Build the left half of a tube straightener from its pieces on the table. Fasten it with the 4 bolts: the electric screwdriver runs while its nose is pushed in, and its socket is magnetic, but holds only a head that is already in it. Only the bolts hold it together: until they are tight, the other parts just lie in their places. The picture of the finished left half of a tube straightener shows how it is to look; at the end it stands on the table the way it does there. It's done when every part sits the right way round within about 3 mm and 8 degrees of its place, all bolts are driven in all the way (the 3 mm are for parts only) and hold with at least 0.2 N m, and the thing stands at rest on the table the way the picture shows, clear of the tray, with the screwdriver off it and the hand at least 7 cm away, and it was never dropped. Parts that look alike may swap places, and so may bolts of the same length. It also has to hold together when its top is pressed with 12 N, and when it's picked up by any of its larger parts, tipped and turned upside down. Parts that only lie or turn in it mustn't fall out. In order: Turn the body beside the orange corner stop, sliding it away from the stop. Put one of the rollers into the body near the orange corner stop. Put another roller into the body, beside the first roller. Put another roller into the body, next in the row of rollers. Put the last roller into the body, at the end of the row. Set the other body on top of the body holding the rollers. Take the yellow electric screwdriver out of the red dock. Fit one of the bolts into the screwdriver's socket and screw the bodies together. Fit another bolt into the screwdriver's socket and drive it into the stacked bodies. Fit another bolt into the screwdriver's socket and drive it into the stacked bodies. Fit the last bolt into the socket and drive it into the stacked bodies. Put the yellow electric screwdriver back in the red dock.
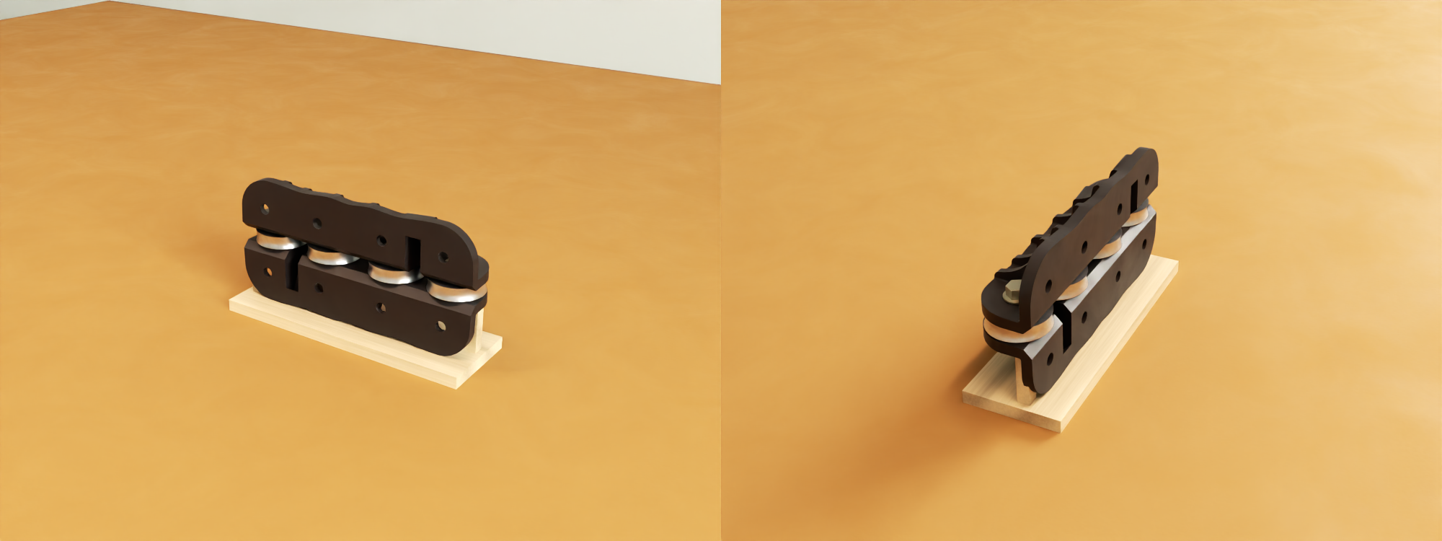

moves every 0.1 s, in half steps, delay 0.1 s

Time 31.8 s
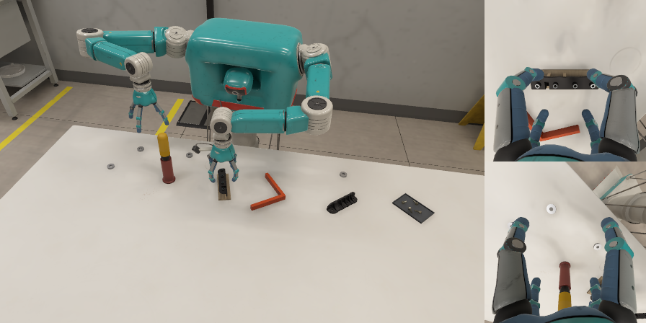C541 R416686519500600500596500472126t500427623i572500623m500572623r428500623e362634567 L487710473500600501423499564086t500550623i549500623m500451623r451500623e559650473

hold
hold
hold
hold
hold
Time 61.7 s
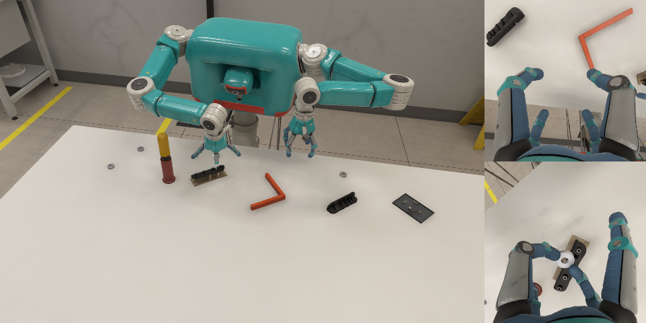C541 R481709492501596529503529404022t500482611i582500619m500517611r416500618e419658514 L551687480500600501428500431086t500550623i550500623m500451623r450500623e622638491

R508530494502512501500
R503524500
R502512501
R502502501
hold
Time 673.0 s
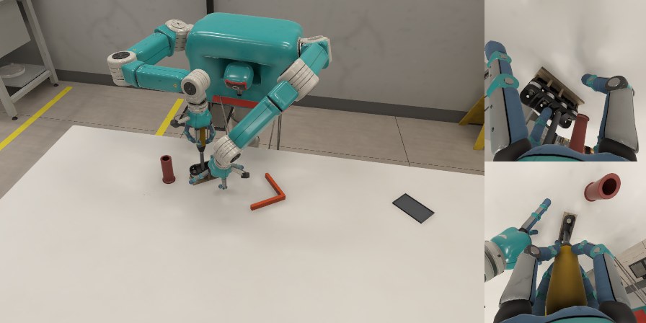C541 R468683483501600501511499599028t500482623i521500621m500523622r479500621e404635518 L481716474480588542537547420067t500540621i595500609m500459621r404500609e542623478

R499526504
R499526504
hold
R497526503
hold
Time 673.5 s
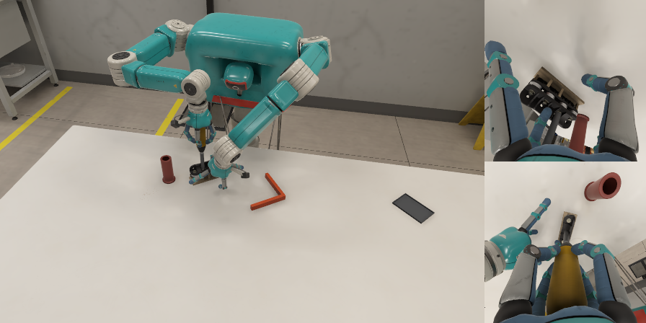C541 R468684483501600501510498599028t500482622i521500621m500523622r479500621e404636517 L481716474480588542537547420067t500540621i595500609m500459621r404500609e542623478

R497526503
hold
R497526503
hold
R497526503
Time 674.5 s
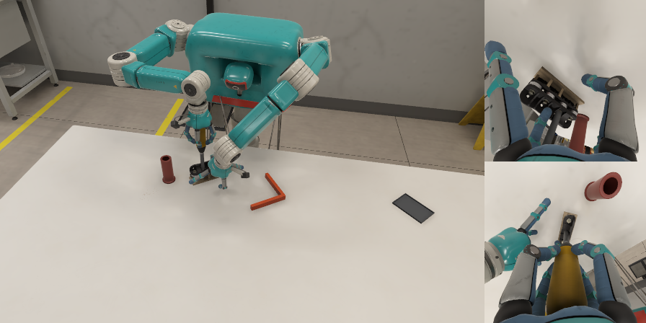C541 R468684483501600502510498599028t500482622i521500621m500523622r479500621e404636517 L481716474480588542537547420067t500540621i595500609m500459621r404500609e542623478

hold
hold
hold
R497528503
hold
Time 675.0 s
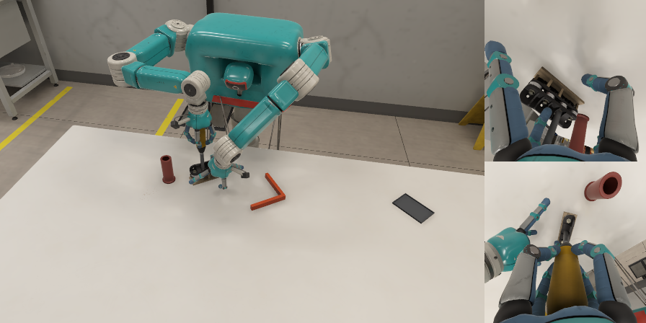C541 R468685483501600502510498599028t500482622i521500621m500523622r479500621e404636518 L481716474480588542537547420067t500540621i595500609m500459621r404500609e542623478

hold
hold
hold
hold
hold
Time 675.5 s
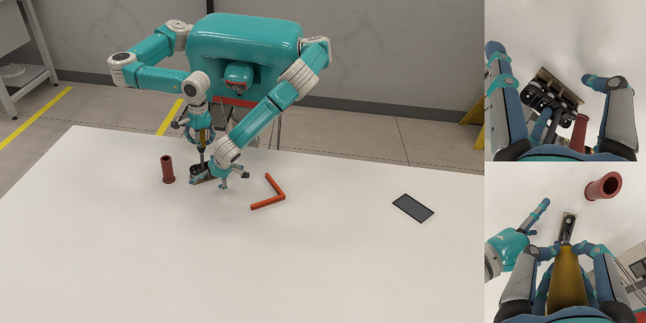C541 R468685483501600502510498599028t500482622i521500621m500523622r479500621e404636518 L481716474480588542537547420067t500540621i595500609m500459621r404500609e542623478

hold
hold
hold
hold
hold
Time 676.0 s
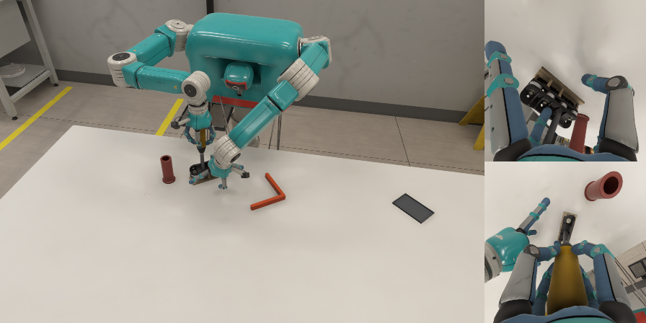C541 R468685483501600502510498599028t500482622i521500621m500523622r479500621e404636518 L481716474480588542537547420067t500540621i595500609m500459621r404500609e542623478

hold
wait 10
R497518503
R497508503
R499500502
R499490502
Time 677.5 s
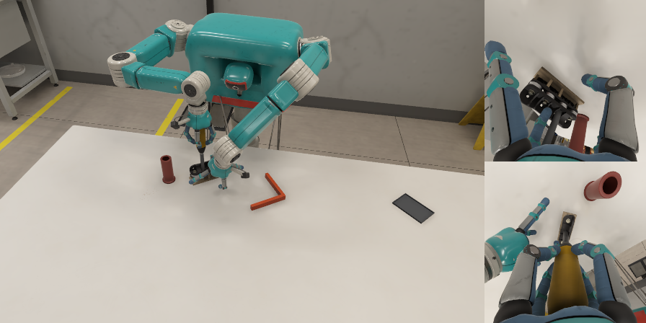C541 R468685483501600502510498599028t500482622i521500621m500523622r479500621e404636518 L481716474480588542537547420067t500540621i595500609m500459621r404500609e542623478

R500488503i466500478
R500492503
R500492503m500464477
Ri466500477
hold
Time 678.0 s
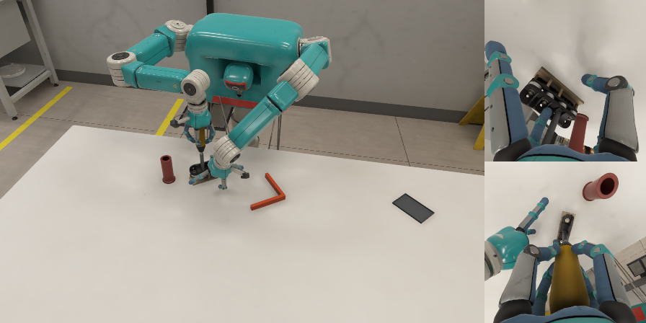C541 R467683483500600503510497599028t500482622i521500622m500523622r479500622e404635517 L481716474480588542537547420067t500540621i595500609m500459621r404500609e542623478

hold
hold
hold
hold
hold
hold
hold
Rm500464476
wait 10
Rt500525485
hold
hold
hold
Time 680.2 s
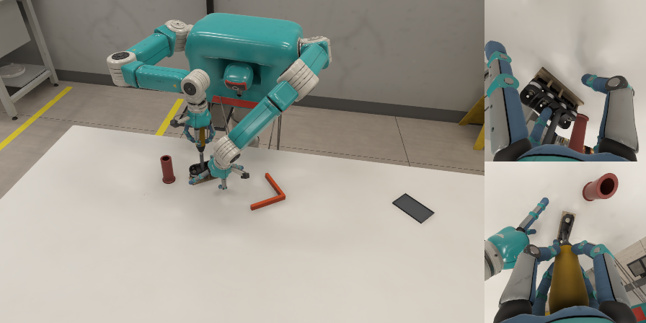C541 R467683483500600503511497599028t500481623i521500622m500523622r479500622e404635517 L481716474480588542537547420067t500540621i595500609m500459621r404500609e542623478

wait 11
R502494501
hold
hold
hold
hold
hold
Ri466500476m501464476
Rm501464476
Rm501464476
Rm501464476
Rm501464476
Rm501464476
Rm501464476
Rm501464476
Rm501464476
Rm501464476
Rm501464476
Rm501464476
Rm501464476
Rm501464476
Rm501464476
Rm501464476
Rm501464476
Rm501464476
Rm501464476
Rm501464476
Rm501464476
Rm501464476
Rt500523486i468500479m501466478r531500481 L499498502
Rt500520489i472500483m501470483r527500485 L491498505
Rt500517491i475500486m501473486r523500488 L482498509
Rt500516493i477500488m501476488r521500490 L480498509500502500500
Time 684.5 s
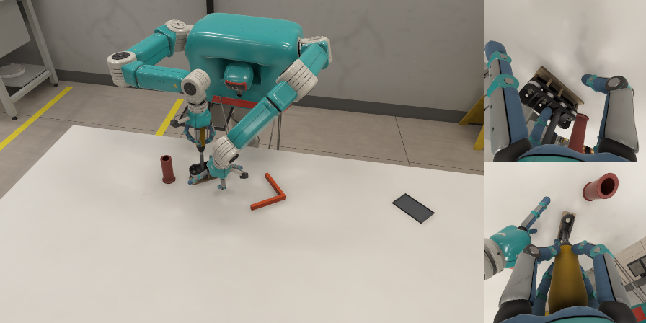C541 R468683483500600503511497599029t500481623i521500622m500523622r479500622e404635517 L479716475480588542537547420067t500540621i595500609m500459621r404500609e541623478

Rt500514493i479500489m501477489r520500491 L481500510
Rt500514494i480500491m501479490r519500492 L487506513
Rt500513494i481500491m501480491r518500492 L493510512
Ri482500491m501480491r517500492 L498510509
Ri482500491m501481491 L500510503
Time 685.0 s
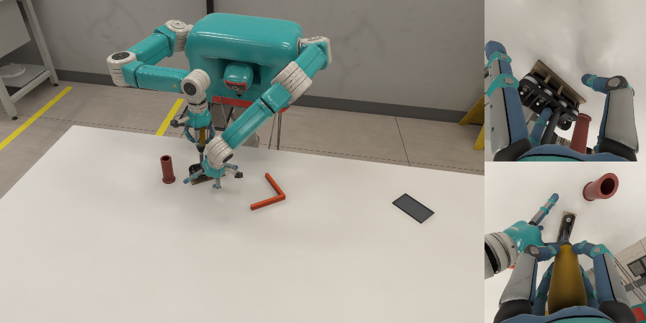C541 R468683483501600503510497599030t500481623i521500622m500523623r479500623e404635517 L476718477480588543536547420067t500540621i595500609m500459621r404500609e538626479

Rt500512494m501481491 L501510498
Ri483500492m501481492r516500493 L504510495
Rm501482492 L505508494
Rt500512495m501482492 L505508494
R499492502500494500500m501482492 L504506498m500505501
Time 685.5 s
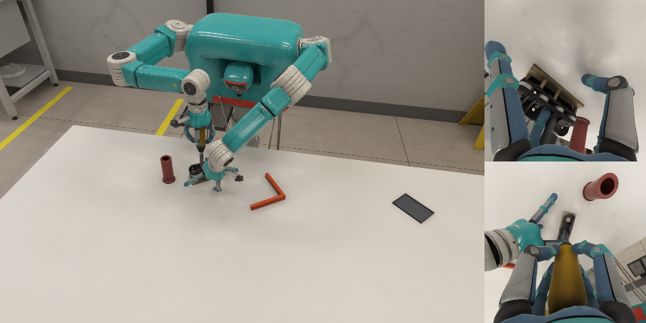C541 R468683483500600503511497599030t500481623i522500622m500524623r478500623e404635517 L476720476480588543536547420072t500540621i595500609m500455621r404500609e538628479

R499490502500490500500m501482492 Lm500507501
R502488501499492502500m501482492 Lm500509501
R503486503m501482492 Lm500511500
R502484501m501482492 Lm500512500
R499484502m501482492 Lm500513500
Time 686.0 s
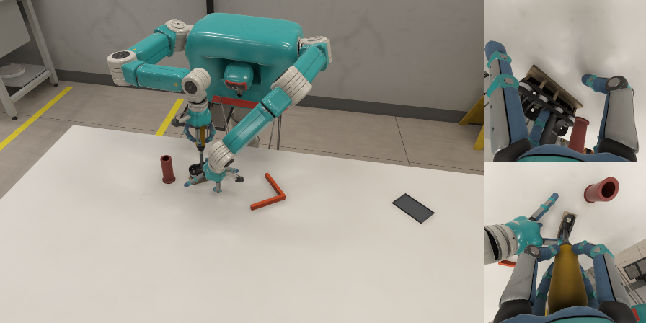C541 R468682483500600502505498600030t500481624i522500622m500524623r478500623e405635517 L476720475480588543536548420073t500540621i595500609m500454621r404500609e538629479

R499486502m501482492 Lm500513499
R502486501m501482492 Lm500514499
R502488501m501482492 Lm500515499
Rm501482492 Lm500516499
Rm501482492 L503506500m500517498
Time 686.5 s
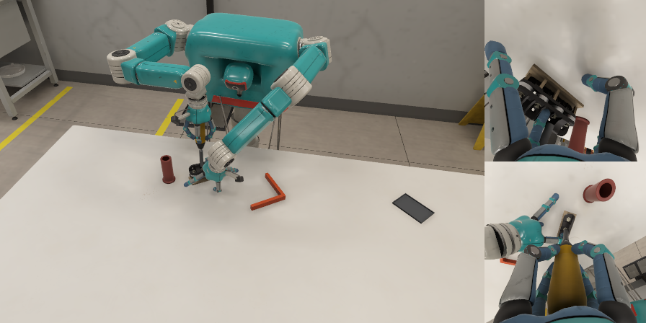C541 R468680483500600502505498600030t500481624i522500622m500524623r478500623e405633517 L476720476480588544536548420072t500540621i595500609m500455621r404500609e538629479

Rm501482492
Rm501482492 Lm500518498
Rm501482492 Lm500519498
R500488500m501482492 L502500504m500520497
R500482500m501482492 L499496507
R502478501m501482492 L501492506m500519497
R502480501m501482492 L502488504m500516497
R502482501m501482492 L505484497
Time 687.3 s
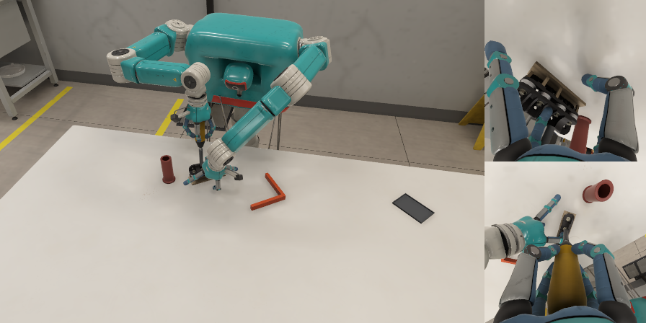C541 R468678483500600502505498600030t500481624i522500622m500524623r478500623e405632517 L476719477480588544536548420064t500540621i595500609m500463621r404500609e538628479

R499484502m501482492 L505480491m500506499
R500488503m501482492 L508480484m500499500
R500490503m501482492 L509484479m500489502
R502492501m501482492r516499493 L509490486m500486502
Rm501482492r516499493 L504496495m500488502
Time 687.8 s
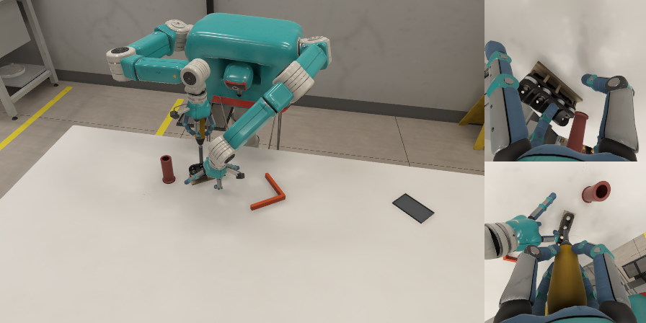C541 R468675483500600502505498600030t500481624i522500622m500524623r478500623e405631517 L477716473480588543536547419055t500540621i595500609m500472619r404500609e539625478

Rm501482492r516499493
Rm501482492r516499493
Rm501482492r516499493
Rm501482492r516499493 Lm500499500
Rm501482492r516499493
Rm501482492r516499493
Rm501482492r516499493
Rm501482492r516499493
Rm501482492r516499493
Ri484499493m501482492r516499493
Ri484499493m501482492r516499493
Ri484499493m501482492r516499493
Ri484499493m501482492r516499493
Rm501482492r516499493
Ri484499492m501482492r516499492
Ri484499492m501482492r516499492
Ri484499492m501482492r516499492
Ri483499493m501482492r516499493
Ri484499493m501482492r516499493
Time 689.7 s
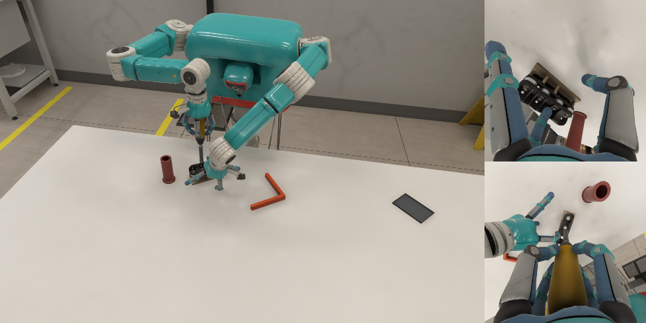C541 R468675483500600502505498600030t500481624i522500622m500524623r479500623e405631517 L478715473480588543536547420067t500540621i595500609m500460621r404500609e540625478

Ri484499493m501482492r516499493
Ri483499492m501482492r516499493
Ri483499492m501482492r516499493
Ri483499492m501482492r516499493
Ri483499492m501482492r516499493
Ri483499492m501482492r516499493
Ri483499492m501482492r516499493
Ri483499492m501482492r516499493
Ri483499492m501482492r516499493
Ri483499492m501482492r516499493
Ri483499492m501482492r516499493
Ri483499492m501482492r516499493
Ri483499492m501482492r516499493
Ri483499492m501482492r516499493
Ri483499492m501482492r516499493
Ri483499492m501482492r516499493
Ri483499492m501482492r516499493
Ri483499492m501482492r516499493
Ri483499492m501482492r516499493
Ri483499492m501482492r516499493
Ri483499492m501482492r516499493
Ri483499492m501482492r516499493
Ri483499492m501482492r516499493
Ri483499492m501482492r516499493
Ri483499492m501482492r516499493
Ri483499492m501482492r516498493
Ri483498492m501482492r516498493
Ri483498492m501482492r516498493
Ri483498492m501482492r516498493
Ri483498492m501482492r516498493
Ri483498492m501482492r516498493
Ri483498492m501482492r516498493
Ri483498492m501482492r516498493
Ri483498492m501482492r516498493
Ri483498492m501482492r516498493
Ri483498492m501482492r516498493
Ri483498492m501482492r516498493
Ri483498492m501482492r516498493
Ri483498492m501482492r516498493
R499486502500502500500t500518490i475498486m501473486r525498487 L504488495
R496470502500508500500t500525484i466499476m501464476r534499477 L510472482
R490464502500516500500t500526484i465499476m501464476r534499477 L528458479496508502500
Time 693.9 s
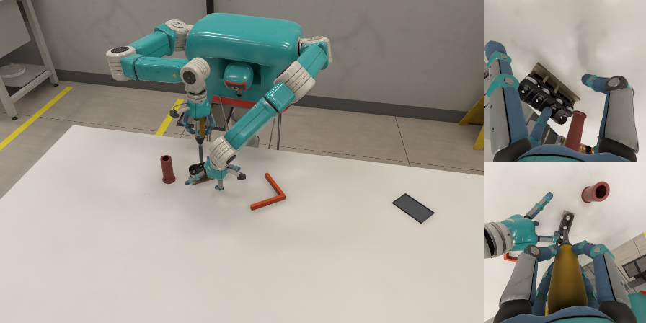C541 R467673483500600503507498600029t500481623i521500622m500523623r479500623e405630517 L478714472480588543536547420067t500540621i595500609m500460621r404500609e540625478

R483470502498526499500i466499476m501464475r534499476 L554452487490522502500
R480480502500534500500i466499476m501464475r534499476 L575454500486534501500
R480486502500536500500i466499476m501464475r534499476 L586458511483542502500
R479488501500536500500i466499477m501464476r534499477 L591464518482546503500
R477488502500536500500i466499477m501464476r534499477 L594466520482548503500
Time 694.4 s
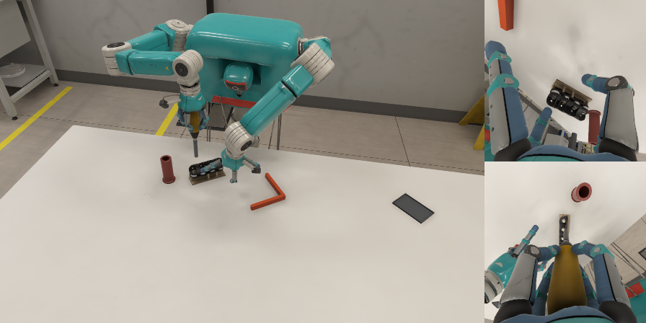C541 R463668483501600502533498594028t500481623i521500622m500523623r479500622e402627519 L496703470489593536512537408067t500540621i595500609m500460621r404500609e551611477

R477488502500536500500i466499477m501464476r534499477e480490512 L596468522482548503500e559432517
R477488502500536500500i466499477m501464476r534499477 L596468522482548503500e567440519
R477488502500536500500i466499477m501464476r534499477 L596468522480546502500e583454519
R480490502500534500500i466499477m501464476r534499477 L596468522480546502500e600470520
R480490502500534500500i466499477m501464476r534499477 L595466523482548503500e614486521
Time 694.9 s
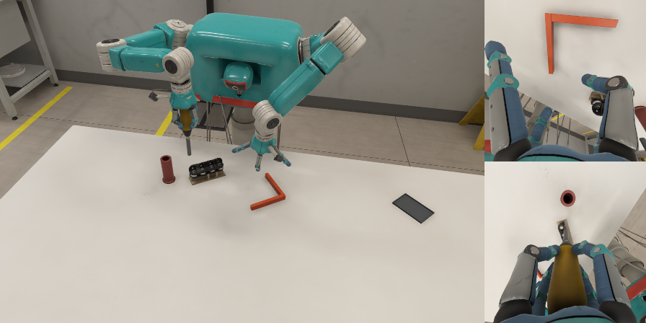C541 R456666483502600502563497578028t500481623i521500622m500523623r479500622e397626522 L522695475499598521469520407067t500540621i595500609m500460621r404500609e570595481

R479490504500536500500i466499477m501464476r534499477 L593466522482546503500e621498526
R477488502500536500500i466499477m501464476r534499477 L589470518482542503500e613502533
R479490501500536500500i466499477m501464476r534499477 L577474516483538502500e602508537
R479490501500536500500i466499477m501464476r534499477 L563476515487532500500
R477490502500536500500i466499477m501464476r534498477 L551482513492524501500
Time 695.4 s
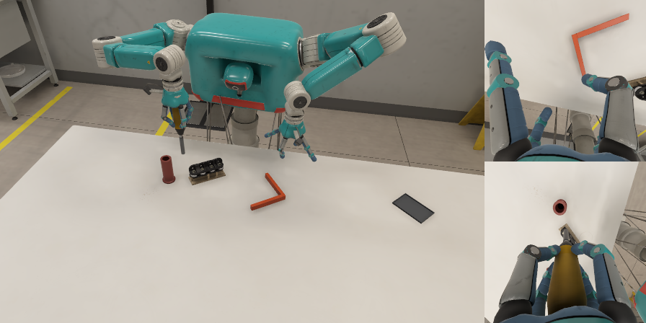C541 R450665483502600501585497553028t500481623i521500622m500523623r479500622e393625525 L545688479501600505435504424067t500540621i595500609m500460621r404500609e601594489

R477488502500534500500i466499477m501464476r534498476 L535486508494516501500
R477488502500534500500i466498477m501464476r534498476 L515492504497508500500
R479488501500536500500i466498477m501464476r534498477
R479488501500536500500i466498477m501464476r534498477
R480488502500536500500i466498477m501464476r534498476 L502496501
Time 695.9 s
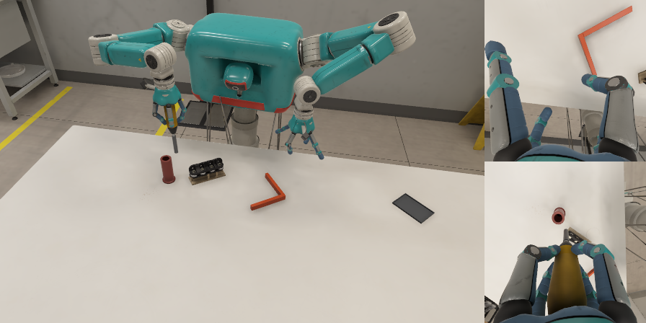C541 R444664483503600501598497522028t500481623i521500622m500523623r479500622e389624528 L551686480501600501427501431067t500540621i595500609m500460621r404500609e610594495

R480490502499536502500i466498477m501464476r534498476
R477490502499536502500i466498477m501464476r534498476e487488513
R477492502500534500500i466498477m501464475r534498476
R479496501500534500500i466498477m501464475r534498476
R479502501500536500500i466498477m501464476r534498477
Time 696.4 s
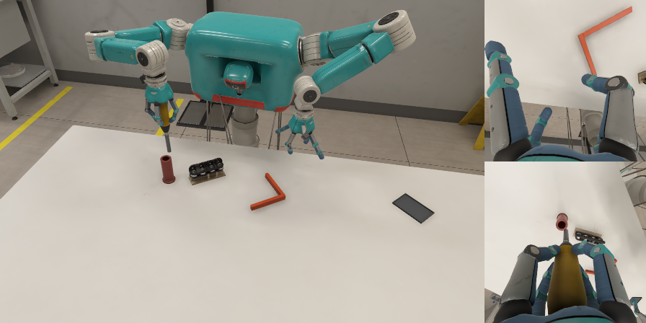C541 R438663483502600499599497489028t500481623i521500622m500523623r479500622e385622531 L551686480501600501428501431067t500540621i595500609m500460621r404500609e610593494

R483506502500528500500i466498477m501464476r534498476
R492516504500514500500i466498477m501464476r534498476
R500516503i466498477m501464475r534498476
Ri466498477m501464475r534498476
R502496501i466498477m501464475r534498476
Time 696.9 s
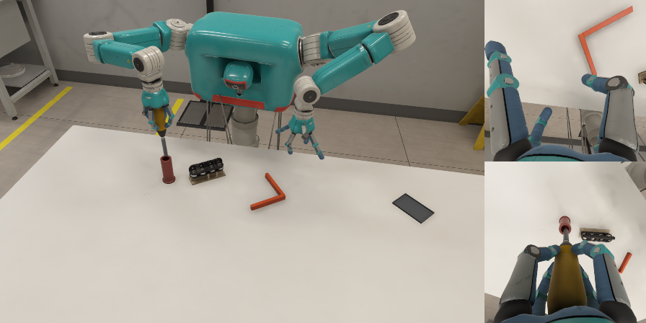C541 R436667483502600499596497472028t500481623i521500622m500523623r479500622e383624533 L551686480501600501428501431067t500540621i595500609m500460621r404500609e610593494

Ri466498477m501464476r534498476
Ri466498477m501464476r534498476
R500494503i466498477m501464475r534498476
Ri466498477m501464475r534498476
Ri466498477m501464475r534498476
Ri466498477m501464476r534498476
Ri466498477m501464476r534498476
Ri466498477m501464475r534498476
Ri466498477m501464475r534498476
Ri466498477m501464475r534498476
Ri466498477m501464476r534498476
R500496503i466498477m501464476r534498476
R500500503i466498477m501464475r534498476
R500504503499500502500i466498477m501464475r534498476
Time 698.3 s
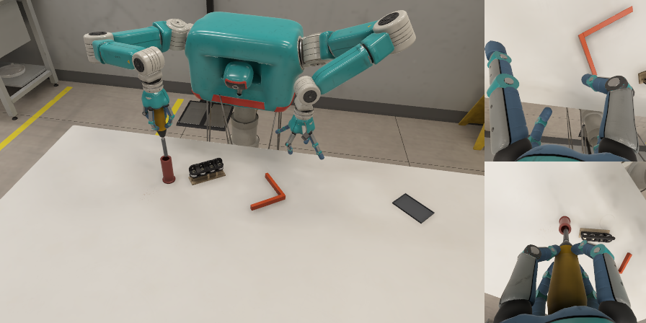C541 R436667483502600499596498473028t500481623i521500622m500523623r479500622e383624533 L551686480501600501428501431067t500540621i595500609m500460621r404500609e610593494

R500506503i466498477m501464475r534498476
R500506503499500502500i466498477m501464475r534498476
R500506503i466498477m501464475r534498476
R502506501i466498477m501464475r534498476
R502506501i466498477m501464475r534498476
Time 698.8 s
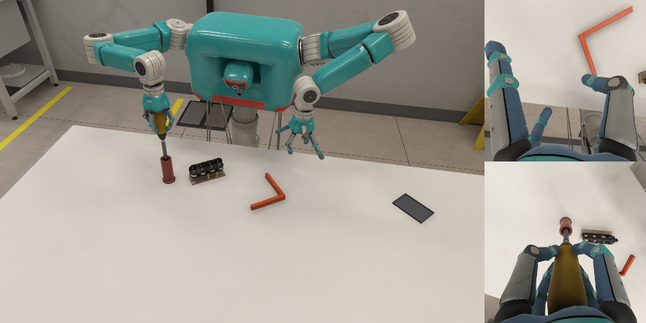C541 R435670483501600498596498472028t500481623i521500622m500523623r479500622e382625533 L551686480501600501428501431067t500540621i595500609m500460621r404500609e610593494

R502506501i466498477m501464475r534498476
R500506503i466498477m501464475r534498476
R500502503i466498477m501464475r534498476
Ri466498477m501464475r534498476
Ri466498477m501464475r534498476
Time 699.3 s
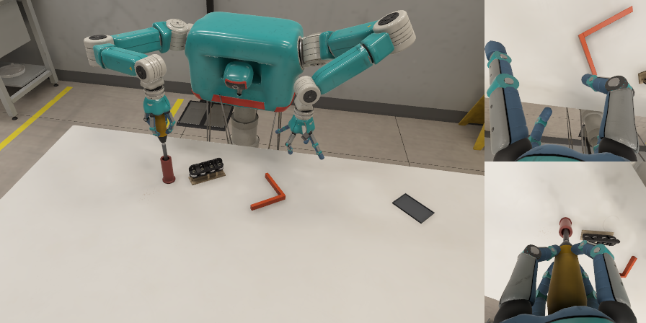C541 R435673483501600498596498473028t500481623i521500622m500523623r479500622e382627533 L551686480501600501428501431067t500540621i595500609m500460621r404500609e610593494

Ri466498477m501464475r534498476
Ri466498477m501464475r534498476
Ri466498477m501464475r534498476
Ri466498477m501464475r534498476
R500510503i466498478m501464476r534498476
R500530503i466498478m501464476r534498476
R502550501i466498477m501464475r534498476
R502558501i466498477m501464475r534498476
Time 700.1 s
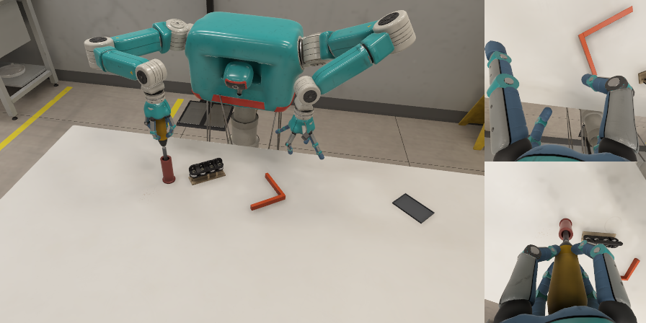C541 R435678483501600498596498472028t500481623i521500622m500523623r479500622e382629533 L551686480501600501428501431067t500540621i595500609m500460621r404500609e610593494

R502558501i466498477m501464475r534498476
R502550501i466498477m501464475r534498476
R500536503i466498477m501464475r534498476
R500522503i466498477m501464475r534498476
R500510503i466498477m501464475r534498476
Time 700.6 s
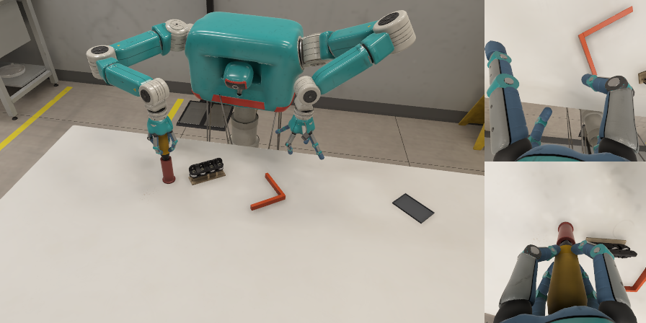C541 R435692483501600498596498473028t500481623i521500622m500523623r479500622e382637533 L551686480501600501428501431067t500540621i595500609m500460621r404500609e610593494

Ri466498477m501464475r534498476
Ri466498477m501464475r534498476
Ri466498477m501464475r534498476
Ri466498477m501464475r534498476
Ri466498477m501464475r534498476
R500496503t500521488i472498483m501470482r529498482
Rt500508496i488499495m500487495r512499495
Rt500499500i501500500m500501500r499500500
